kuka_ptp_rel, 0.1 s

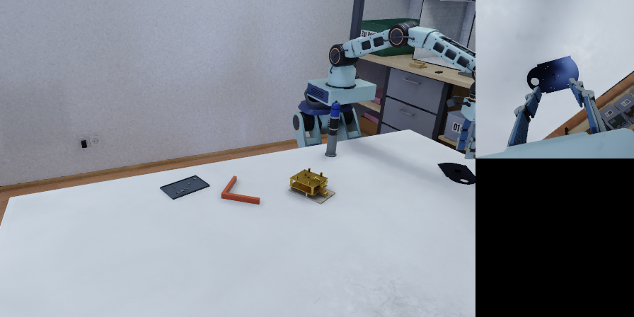R joints -4 63 7 46 -7 71 -51, 703 81 97, 0 0 -100, -87 49 0, 68. Torso joints 314. Base. Camera 1581 -1134 663, -85 32 -43, 36 93 -1

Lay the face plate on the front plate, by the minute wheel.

PTP_REL {A1 0.10, A2 0.77, A3 -0.03, A4 0.24, A5 -0.06, A6 -0.96, A7 -0.16}
GRIP(35.8)
